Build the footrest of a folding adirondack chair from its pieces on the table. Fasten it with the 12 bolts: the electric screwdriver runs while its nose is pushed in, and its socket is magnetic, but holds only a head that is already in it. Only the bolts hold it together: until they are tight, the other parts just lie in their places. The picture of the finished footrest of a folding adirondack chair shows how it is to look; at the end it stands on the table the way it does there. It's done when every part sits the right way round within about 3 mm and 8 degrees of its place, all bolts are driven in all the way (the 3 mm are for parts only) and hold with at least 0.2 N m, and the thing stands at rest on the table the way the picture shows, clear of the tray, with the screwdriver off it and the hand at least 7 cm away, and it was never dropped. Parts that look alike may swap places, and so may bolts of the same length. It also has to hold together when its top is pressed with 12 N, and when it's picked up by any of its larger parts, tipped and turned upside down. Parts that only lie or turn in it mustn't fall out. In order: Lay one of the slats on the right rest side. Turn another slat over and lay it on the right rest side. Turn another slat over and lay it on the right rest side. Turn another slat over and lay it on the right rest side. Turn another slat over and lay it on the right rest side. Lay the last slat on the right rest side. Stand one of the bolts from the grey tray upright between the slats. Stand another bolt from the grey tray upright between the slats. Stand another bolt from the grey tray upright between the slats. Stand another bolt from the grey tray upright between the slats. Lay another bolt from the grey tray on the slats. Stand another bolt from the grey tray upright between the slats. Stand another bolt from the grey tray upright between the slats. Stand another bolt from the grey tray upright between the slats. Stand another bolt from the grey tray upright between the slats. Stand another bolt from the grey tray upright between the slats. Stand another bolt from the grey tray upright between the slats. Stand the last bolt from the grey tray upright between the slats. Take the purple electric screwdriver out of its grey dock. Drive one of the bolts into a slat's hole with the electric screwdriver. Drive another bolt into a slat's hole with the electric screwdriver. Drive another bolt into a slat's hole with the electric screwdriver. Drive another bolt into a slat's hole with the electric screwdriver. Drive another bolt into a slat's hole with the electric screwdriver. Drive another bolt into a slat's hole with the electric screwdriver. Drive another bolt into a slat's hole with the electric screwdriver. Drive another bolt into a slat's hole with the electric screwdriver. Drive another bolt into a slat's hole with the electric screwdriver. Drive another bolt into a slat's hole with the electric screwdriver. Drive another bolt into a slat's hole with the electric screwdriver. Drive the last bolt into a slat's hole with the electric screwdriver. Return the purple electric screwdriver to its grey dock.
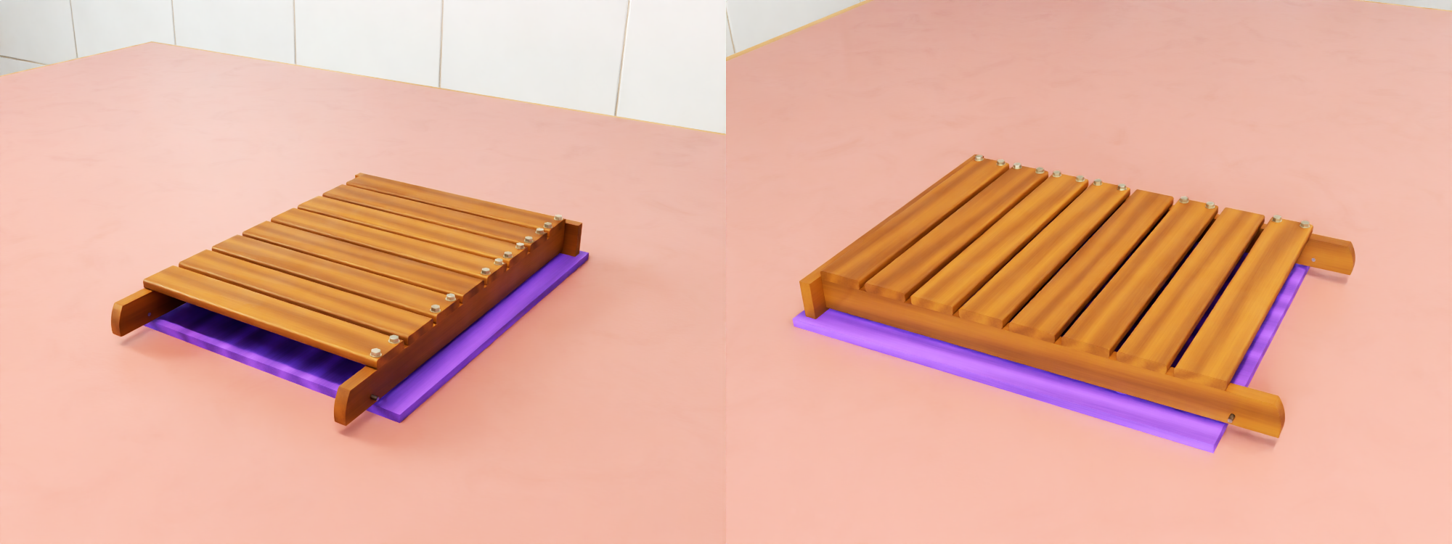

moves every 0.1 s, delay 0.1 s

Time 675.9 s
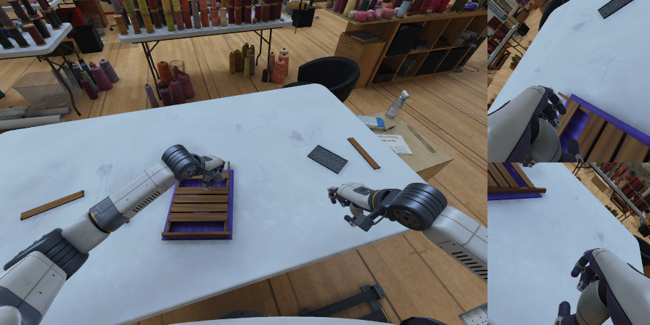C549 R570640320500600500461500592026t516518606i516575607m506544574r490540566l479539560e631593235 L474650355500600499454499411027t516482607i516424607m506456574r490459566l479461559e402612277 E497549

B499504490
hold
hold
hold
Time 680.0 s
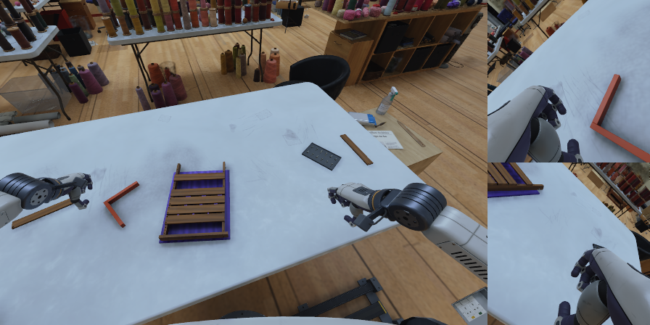C549 R570641320500600500461500592026t516518606i516575607m506544574r490540566l479539560e630593233 L362653340501600500528499404027t516482607i516424607m506456574r490459566l479461559e362580237 E497549

L444502492500489501500
L444500493500489500500
L445500493500489500500
L449501494500490500500
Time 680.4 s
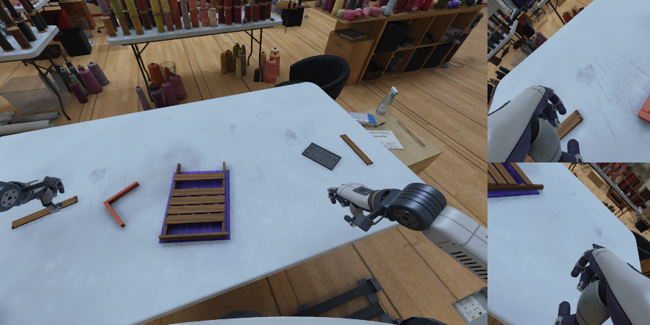C549 R570641320500600500461500592026t516518606i516575607m506544574r490540566l479539560e630593233 L343654337501600500541499409027t516482607i516424607m506456574r490459566l479461559e361578237 E497549

L455502493500491501500
L463502494500492501500
L473501495500494501500
L482501497500496500500
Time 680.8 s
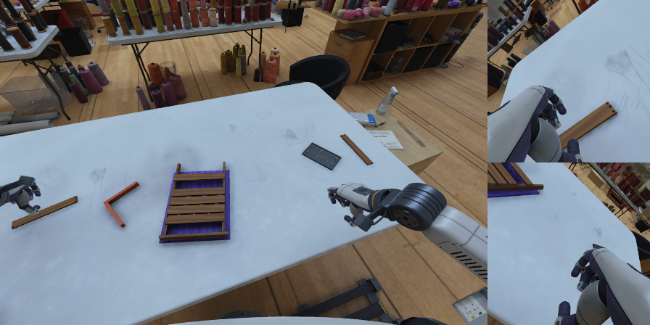C549 R570641320500600500461500592026t516518606i516575607m506544574r490540566l479539560e630593233 L326654334501600500551499414027t516482607i516424607m506456574r490459566l479461559e362580238 E497549

L489501498
L493501499500499500500
L496501500500499501500
L498500500
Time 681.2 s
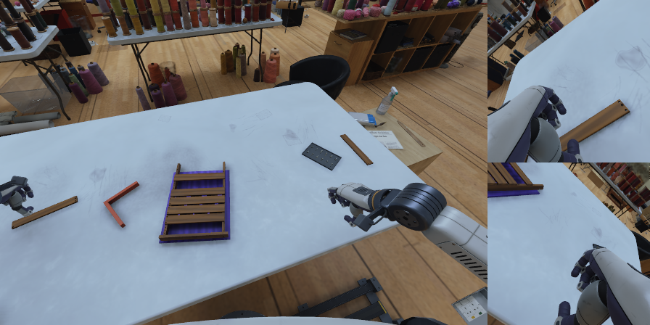C549 R570641320500600500461500592026t516518606i516575607m506544574r490540566l479539560e630593233 L321655334501600500554499416027t516482607i516424607m506456574r490459566l479461559e362581240 E497549

hold
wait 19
L500501500
L498507501
L497515501
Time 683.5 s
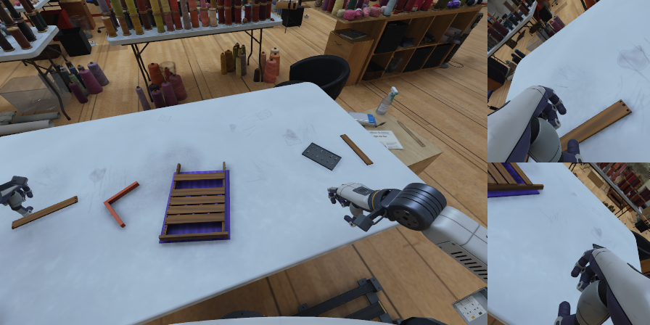C549 R570641320500600500461500592026t516518606i516575607m506544574r490540566l479539560e630593233 L321655334500600500554500416027t516482607i516424607m506456574r490459566l479461559e363582240 E497549

L495525502
L494531502
L495530502500501500500
L497525502
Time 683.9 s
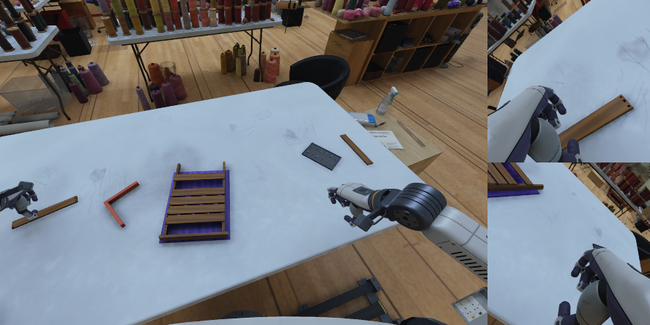C549 R570641320500600500461500592026t516518606i516575607m506544574r490540566l479539560e630593233 L319665334501600500554499416027t516482607i516424607m506456574r490459566l479461559e366589245 E497549

L498518501
L499513501
L499508500
L500505500
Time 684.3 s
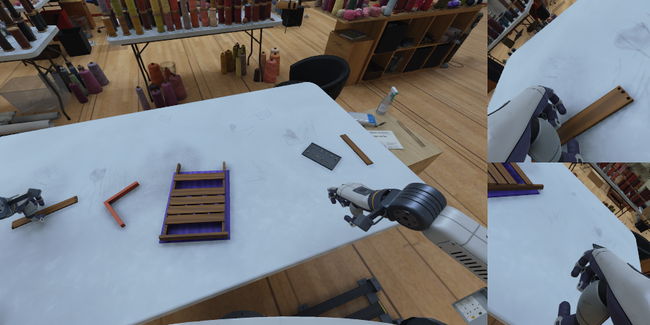C549 R570641320500600500461500592026t516518606i516575607m506544574r490540566l479539560e630593233 L319672335501600500553499415027t516482607i516424607m506456574r490459566l479461559e369593248 E497549

L499502500
hold
hold
hold
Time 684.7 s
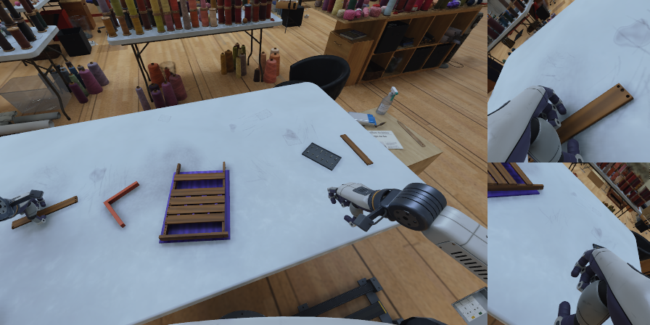C549 R570641320500600500461500592026t516518606i516575607m506544574r490540566l479539560e630593233 L318673335501600500553500415027t516482607i516424607m506456574r490459566l479461559e369594248 E497549

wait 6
L500501500
L500502500
hold
L500502500
Lt500495500i500505500
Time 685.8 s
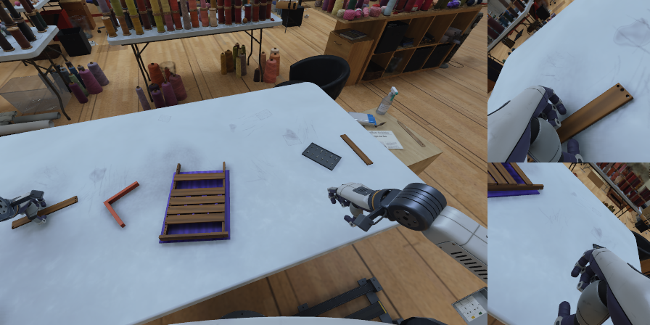C549 R570641320500600500461500592026t516518606i516575607m506544574r490540566l479539560e630593233 L318673335501600500553500415027t516482607i516424607m506456574r490459566l479461559e370594249 E497549

hold
Lt500499500i500501500
Lt500497499i500502499m500500499r500500499l500500499
Lt501494498i501505498m500500497r500500497l500500497
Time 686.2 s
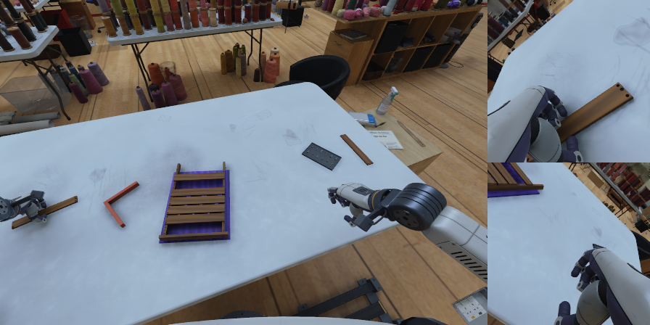C549 R570641320500600500461500592026t516518606i516575607m506544574r490540566l479539560e630593233 L318673335501600500553500415022t516479607i517428608m506456574r490459566l479461559e370594249 E497549

L500501500t501491497i502508497
Lt501494499i501505499m500500497r500500497l501500497
Lt501493499i501506499m500500497r500500497l501500498
Lm500500497l500500498
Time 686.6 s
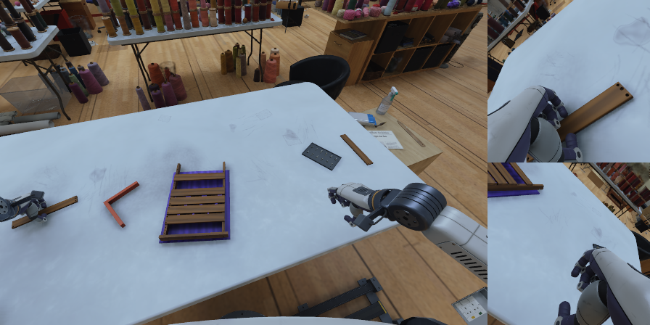C549 R570641320500600500461500592026t516518606i516575607m506544574r490540566l479539560e630593233 L318673335500600500553500415015t517474605i518432606m506456571r491459563l479461556e370594249 E497549

L500502500t501492498i501508498m500500497r499500497l500500498
Lt500491497i501509497m500500497l500500498
Lm500500497r500500497l500499498
Lm500500497r500499497l500499498
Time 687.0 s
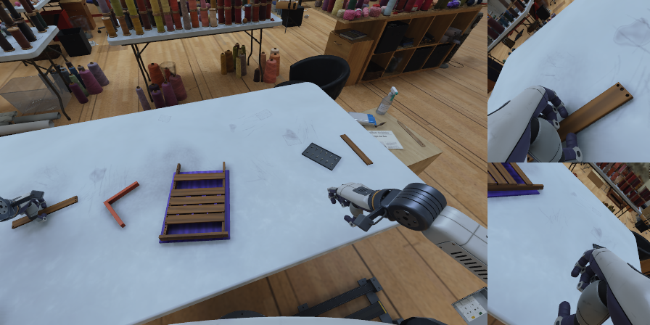C549 R570641320500600500461500592026t516518606i516575607m506544574r490540566l479539560e630593233 L318673335500600500553500415014t517473606i518432607m506456567r490460560l479460554e369594249 E497549

Lt501491497m500500497
Lm500499498l500499499
Lm500499498r500499499l500499499
hold
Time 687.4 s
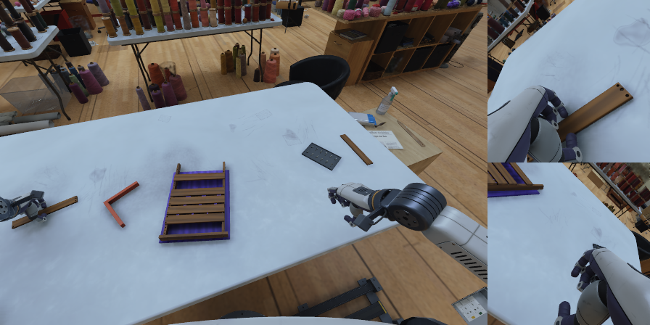C549 R570641320500600500461500592026t516518606i516575607m506544574r490540566l479539560e630593233 L318673335500600500553500415015t517473606i517432607m506455563r490458557l478459551e369594249 E497549

Lr500499499
Lr500499499
Le508515498
hold
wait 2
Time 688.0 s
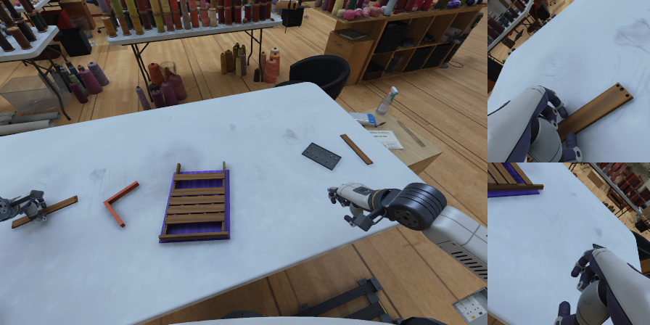C549 R570640320500600500461500592026t516518606i516575607m506544574r490540566l479539560e630593233 L318673335501600500553500415015t517473606i517432607m506455562r490457556l478459551e371597248 E497549

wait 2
L500502500
R496498502498501502500 L500495500
R491496504497503506500 L500485499
R484492508494506511500 L501474499
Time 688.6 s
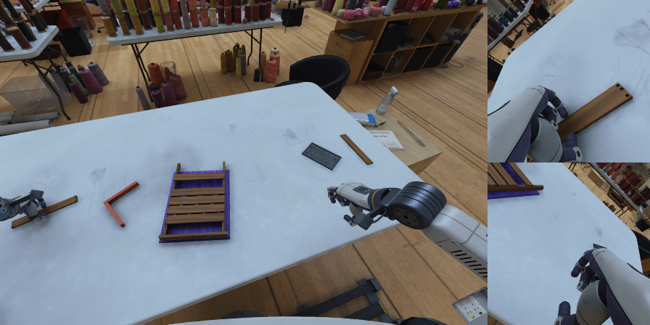C549 R569640320498600498462501592026t516518606i516575607m506544574r490540566l479539560e630593233 L319672335501600500553500415015t517473607i517432607m506455562r490457556l478459551e371597248 E497549

R478490509492508514500 L505468499500500499500
R473488511490509517500 L513467501500500497500
R471488511489510518500 L523471502500499494500
R470488512489510519500 L535479503500499490500
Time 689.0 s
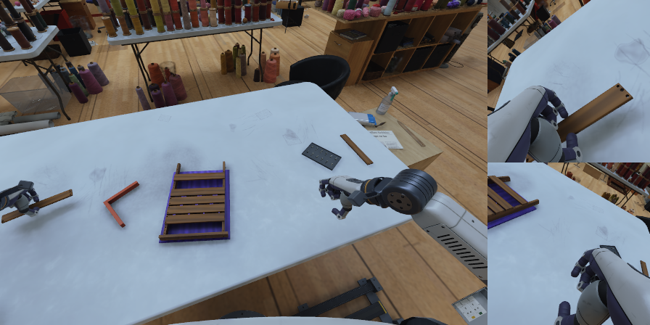C549 R559636324478597488471505596026t516518606i516575607m506544574r490540566l479539560e627600240 L322660335503600500553499415015t517474607i517432607m506455562r490457556l478459551e367591242 E497549

R470489511489510519500 L544484502500499487500
R471489511489510519500 L550487501500500486500
R471489511489510519500 L553487500500500485500t500491496
R471489512489510519500 L554487501500499485500e496490491
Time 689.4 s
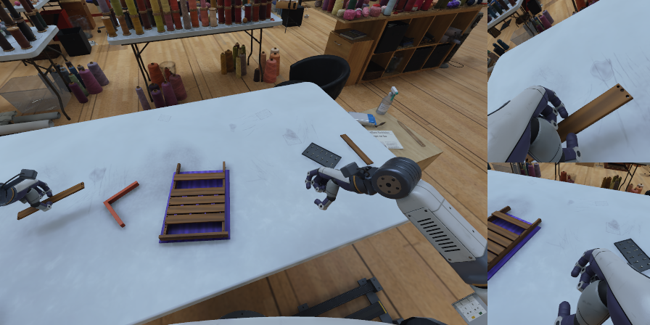C549 R546631328452585479482514597026t516518606i516575607m506544574r490540566l479539560e620608247 L340653336519598500553490416015t517474607i517432607m506455562r490457556l478459551e364587237 E497549

R470489512489510519500 L555486501500499485500
R471489511489511519500 L554487501500500485500
R471490509489511519500 L553487500500500485500
R471489508490511519500 L552487500500499485500
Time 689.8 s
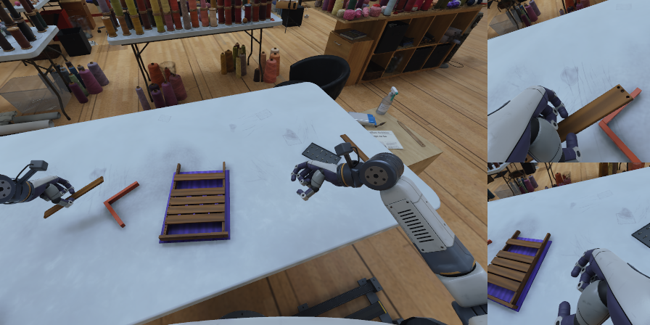C549 R534626332429566476491526596026t516518606i516575607m506544574r490540566l479539560e611616252 L362648336538593500551480416015t517473607i517432607m506455562r490457556l478459551e363584233 E497549

R470489508490510519500 L553487501500499485500
R470489509489510519500 L554487502500500485500
R470489509489510519500 L555488503500500485500
R470489510489511519500 L554488503500499485500
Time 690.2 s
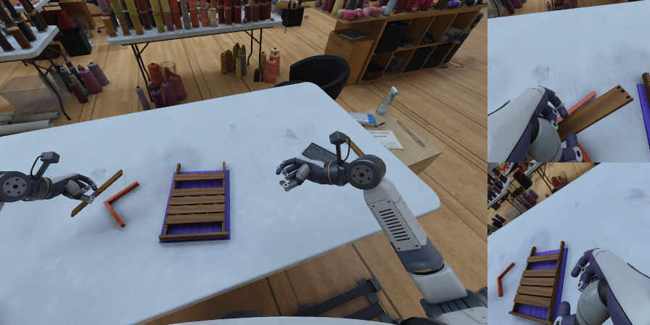C549 R521621335412542479496538592026t516518606i516575607m506544574r490540566l479539560e601623254 L384643336555584501547470417015t517473606i517432607m506455562r490457556l478459551e363585232 E497549

R469490510489511519500 L554488503500499485500
R471491509490510518500 L553488501500500485500
R473492507491508516500 L554489501500500485500
R479494505493507513500 L553488502500499486500
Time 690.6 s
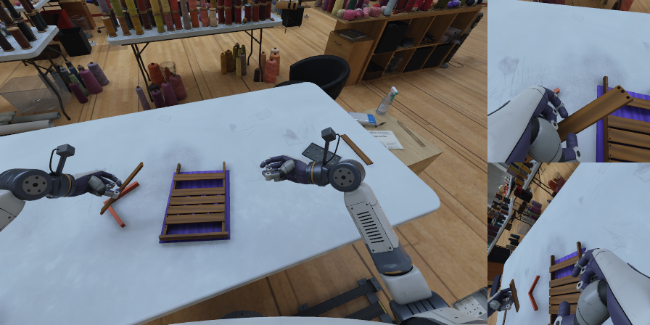C549 R508615340401513489497551586026t516518606i516575607m506544574r490540566l479539560e586631254 L409637337572569501540460417015t517473606i517432607m506455562r490457556l478459551e367592234 E497549

R483495504494506510500 L554488503500499486500
R489497503496504507500 L554488502500500485500
R493498502497503505500 L554488501500500485500
R496499501e491504498 L554488500500499485500
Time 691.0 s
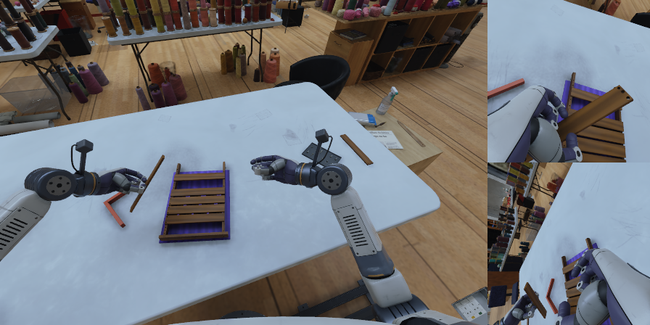C549 R503613341400502494496556583026t516518606i516575607m506544574r490540566l479539560e581633253 L428632338583556502533454418015t517473606i517432607m506455562r490457556l478459551e370598236 E497549

R498499500499501502500 L554489500500499486500i502509496
R499499500 L554490500500499486500
L555490500500500486500
L555489501500499486500i501509496
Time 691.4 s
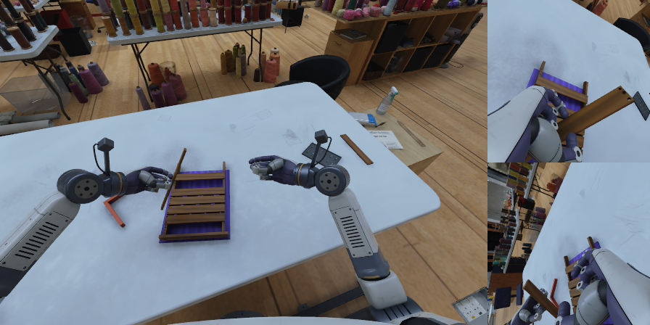C549 R502613341400499495496557582026t516518606i516575607m506544574r490540566l479539560e578634252 L452627338593537503523447418015t517473606i518432607m506455562r490457556l478459551e380610241 E497549

L555489502500499486500
L555489502500499485500
L555488502500500485500
L553489502500500486500t500491497
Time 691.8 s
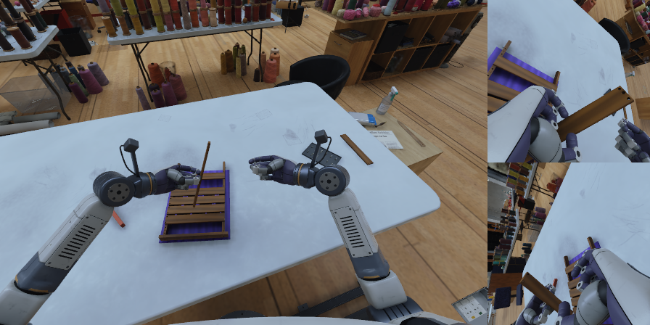C549 R502613341400499495496557582026t516518606i516575607m506544574r490540566l479539560e578634252 L471622339598520504515444418015t517473606i518432607m506455562r490457556l478459551e389618244 E497549

L549489502500499488500
L541491501500499490500
L532493499500499492500
L521496499500499494500
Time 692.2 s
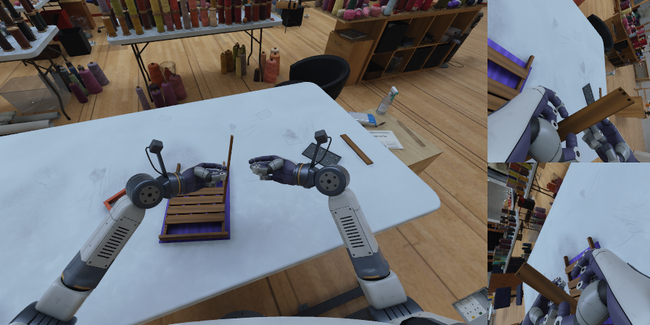C549 R502613341400499495496557582026t516518606i516575607m506544574r490540566l479539560e578634252 L491617339600503504506442418015t517473607i518432607m506455562r490457556l478459551e404628248 E497549

L514498499500500496500
L508499500500500498500
L505500501
hold
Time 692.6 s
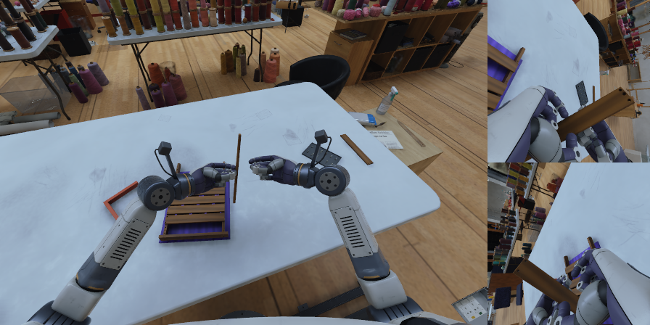C549 R502613341400499495496557582026t516518606i516575607m506544574r490540566l479539560e578634252 L495616339600500505504442419015t517473607i518432607m506455562r490457556l478459551e408630248 E497549

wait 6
Lt501491496
hold
hold
hold
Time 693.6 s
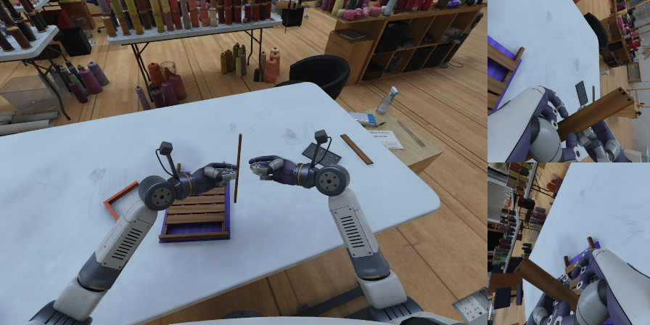C549 R502613341400499495496557582026t516518606i516575607m506544574r490540566l479539560e578634252 L495617339600500505504442419015t517473607i518432607m506455562r490457556l478459551e408630248 E497549

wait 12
R499500500
R493501501500502503500
R487502501500505506500
R482502501500506507500
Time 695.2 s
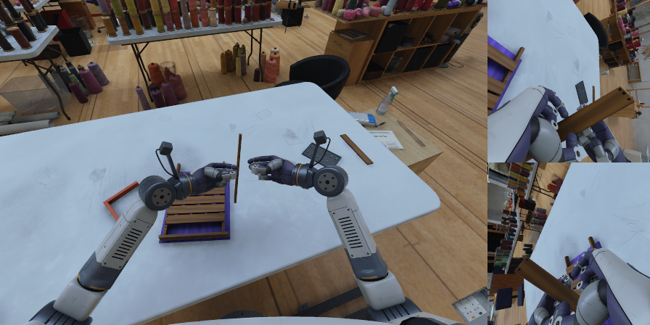C549 R499613342400496498496557582026t516518606i516575607m506544574r490540566l479539560e575635251 L495617339600500505504442419015t517473607i518432607m506455562r490457556l478459551e408630248 E497549

R482501500500505507500e488504492
R485501500e498500499
R491501501
R494500501e502499504
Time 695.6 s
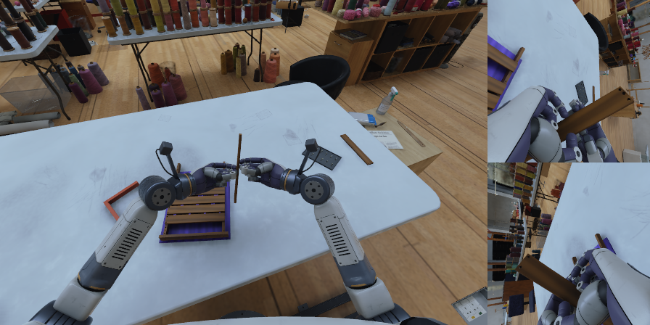C549 R494613342401490502496557582026t516518606i516575607m506544574r490540566l479539560e573636249 L495617339600500505504442419015t517473607i518432607m506455562r490457556l478459551e408630248 E497549

R496499500
hold
hold
Ri500499500
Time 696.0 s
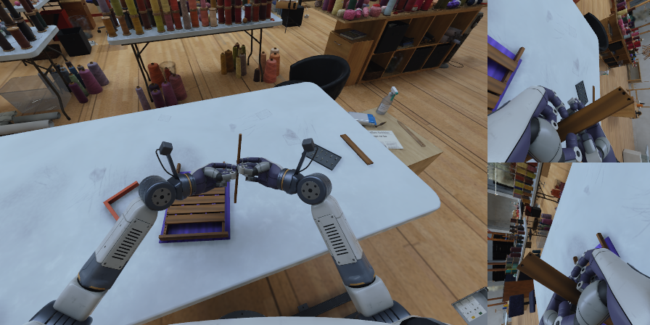C549 R493613342401490502496557582026t516518606i516575607m506544574r490540566l479539560e573636250 L495617339600500505504442419015t517473607i518432607m506455562r490457556l478459551e408630249 E497549

Rt501505500i501495500
hold
Ri500496500
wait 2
Rt499497500i500499500
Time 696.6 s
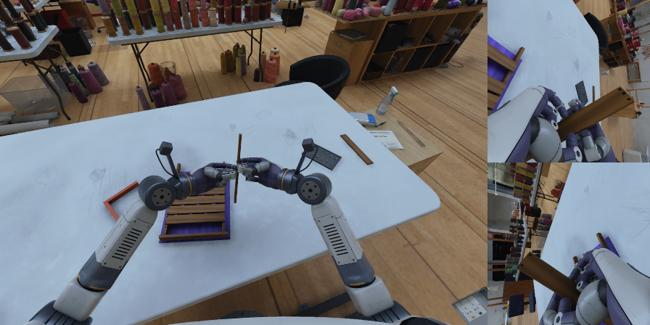C549 R493613342401490502496557582020t517522606i517569607m506544574r490540566l479539560e573636250 L495617339600500505504442419015t517473607i518432607m506455562r490457556l478459551e408630248 E497549

Rt499500499i500496499m500500499l500500499
Rt500504499i501493498m500500497r500500497l500500497
Rt501509498i502491497l501500497
Rt501500501i500501501m500500501r500500501l500500501
Rt500501500i500499500
Rt500504499i500495499m500500499r500501500l500501500
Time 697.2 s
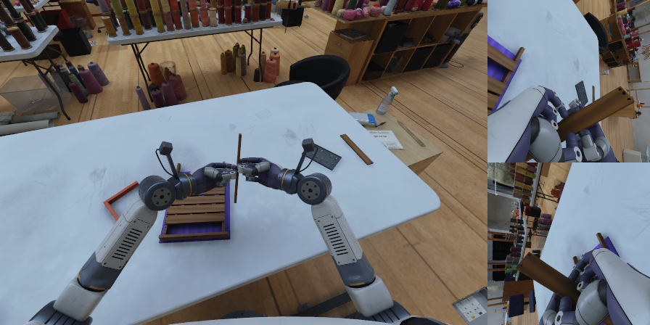C549 R493613342401490502496557582016t517524606i518567607m506543573r490540564l479539558e573636250 L495617339600500505504442419015t517473607i518432607m506455562r490457556l478459551e408630248 E497549

Rt500508497i501491496m500500497r500500497l501500497 Lt501491497
Rm500500497r500500497l501501497
Rt501509497i502490496m500500497r500500497l501501498
Rm500500497r500500497l500500498
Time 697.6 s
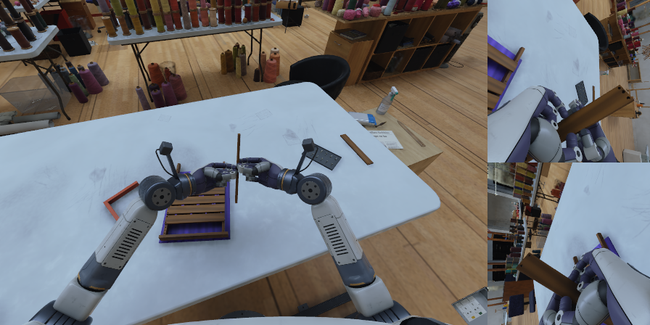C549 R493613342401490502496557582015t517525606i517566607m506544570r490540563l479539556e573636250 L495617339600500505504442419015t517473607i518433607m506455562r490457556l478459551e408630248 E497549

Rm500500497l500500498
Rm500500497r500500497l500500498
Rm500500497l500501498
Rm500500497r500501497l500501498
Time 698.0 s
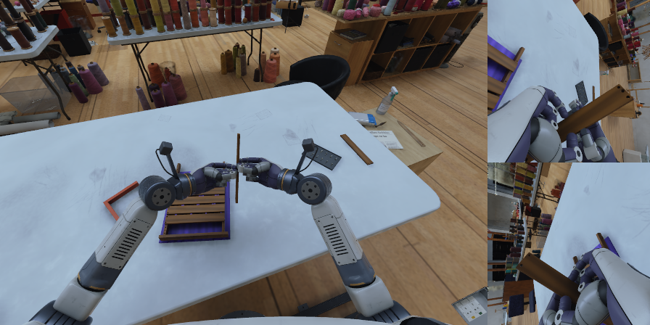C549 R493613342401490502496557582014t518526607i518566608m506544566r490540559l479540553e573636250 L495617339600500505504442419015t518473607i518433607m506455562r490457556l478459551e408630248 E497549

Rl500501498
Rm500501498
Rr499501499l500501499
Rm500501499
Rr499502499
Rt499509497
Lt501494498i501506498
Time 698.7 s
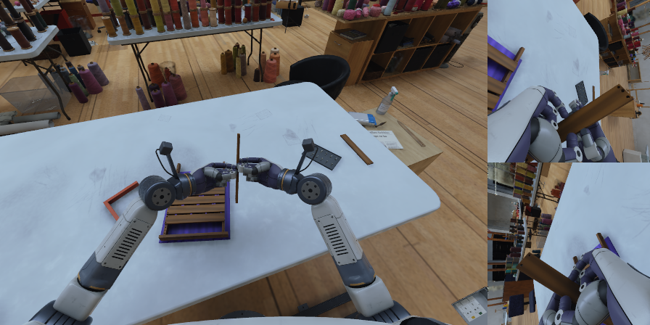C549 R493613342401490502496557582015t518526607i518566608m506545563r490543556l478542551e573636250 L495617339600500505504442419015t518473607i518433607m506455562r490457556l478459551e408630249 E497549

Lt500498499i500502499
Rt500509496 Lt500501500i500499500
Lt500504501i500496500
Lt500505501i500495500
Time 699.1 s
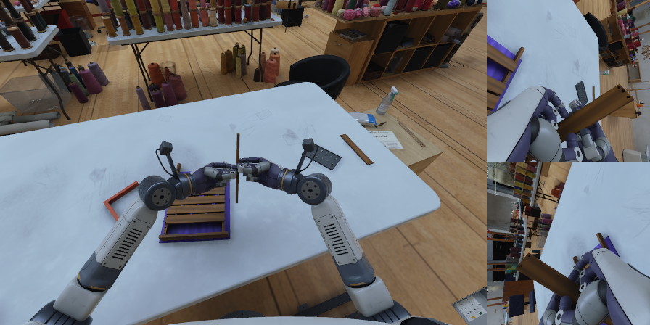C549 R493613342401490502496557582015t517526607i518566608m506545563r490543556l478542551e573636250 L495617339600500505504442419015t517474607i518432607m506455562r490457556l478459551e408630248 E497549

Ri502489495 Lt499504500i499497500m500501503r500501502l500501501
Lm500501507r500503503l501503503
Li499500500m500501509r500502506l500502505
L498500499t499504499i499496500r500501504
